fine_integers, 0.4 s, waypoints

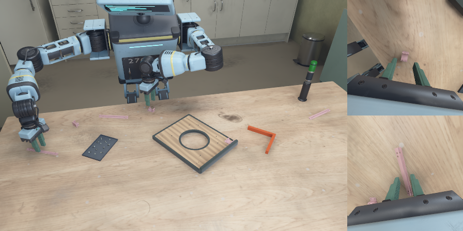R 532 -527 34, 0 0 -100, 92 -40 0, 28. L 314 -9 65, 0 1 -100, 80 -60 0, 44. Base. Camera 1522 -96 876, -79 14 -60, 18 98 -1
53183,-52721,3407,-26304,-17163,-77,2844,31363,-895,6531,-28035,-14062,-75,4385,0,0,0

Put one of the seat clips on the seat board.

53181,-52718,3398,-26305,-17164,-74,2845,31065,-988,1376,-28013,-14289,-46,4385,0,1,0
